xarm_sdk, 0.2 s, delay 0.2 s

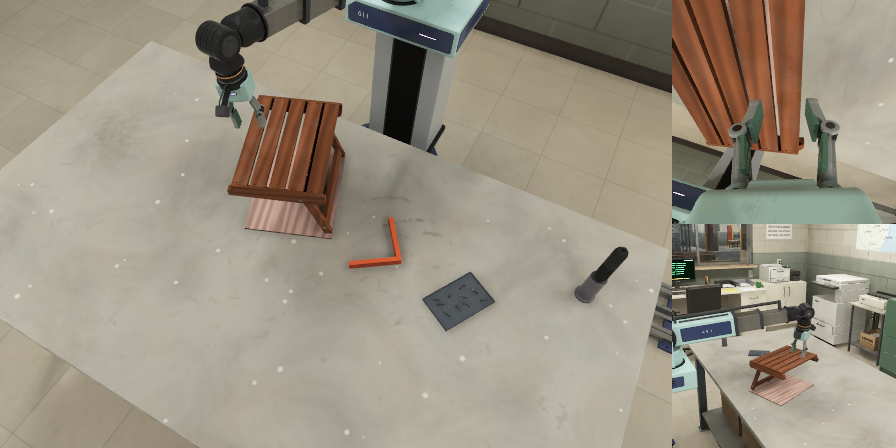R 680 -101 248, -6 14 -99, 36 -92 -15, 50. Base. Camera 1374 528 1177, -48 -27 -83, -49 87 0
arm.set_servo_cartesian([679.7, -101.2, 248.2, -171.2, 0.1, 21.5])
arm.set_gripper_position(443)
base.move(0.0, 0.0, 0.0)

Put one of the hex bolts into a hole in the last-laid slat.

arm.set_servo_cartesian([679.8, -101.0, 248.1, -171.2, 0.1, 21.5])
base.move(0.0, 5.7, 0.0)
